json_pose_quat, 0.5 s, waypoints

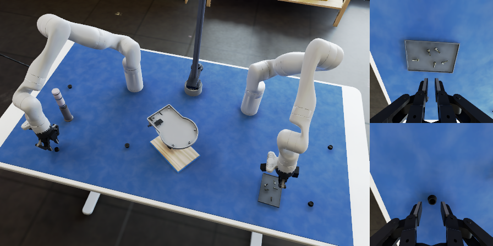R 562 -565 57, 0 0 -100, -98 18 0, 38. L 510 507 101, 0 14 -99, -100 0 0, 14. Camera 1166 220 1309, -57 -13 -81, -24 97 2
{"right": {"position": [0.562, -0.565, 0.057], "rotation": [0.001, -0.642, 0.767, 0.000], "gripper": 0.038}, "left": {"position": [0.510, 0.507, 0.101], "rotation": [0.052, -0.704, 0.706, 0.050], "gripper": 0.014}}

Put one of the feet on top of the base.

{"right": {"position": [0.561, -0.561, 0.026]}}
